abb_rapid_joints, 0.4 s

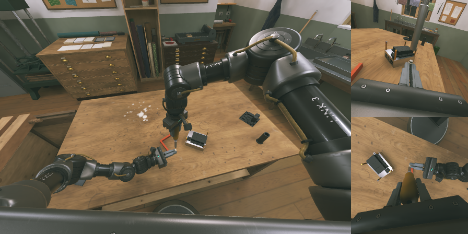R joints 105 -3 -109 98 -69 12 143, 460 15 319, 1 0 -100, -75 67 0, 34. L joints 37 32 -105 88 32 8 -134, 451 22 112, 47 -87 -15, -88 -48 0, 4. Torso joints 867. Base. Camera 129 4 801, 66 2 -75, 3 -100 0
T_ROB_R: MoveAbsJ [105.0,-2.8,-108.9,98.0,-68.6,12.0,142.6], vmax, fine, tool0;
T_ROB_R: g_MoveTo 34.5;
T_ROB_L: MoveAbsJ [37.4,31.7,-105.3,88.4,31.7,7.8,-134.1], vmax, fine, tool0;
T_ROB_L: g_MoveTo 3.9;
Set_torso [867.1];
Set_base [0.0,0.0,0.0];

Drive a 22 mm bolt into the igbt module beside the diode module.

T_ROB_R: MoveAbsJ [105.0,-3.2,-108.6,98.0,-68.7,12.1,143.0], vmax, fine, tool0;
T_ROB_R: g_MoveTo 0.0;
T_ROB_L: MoveAbsJ [37.4,31.7,-105.3,88.4,31.7,7.7,-134.2], vmax, fine, tool0;
T_ROB_L: g_MoveTo 0.0;
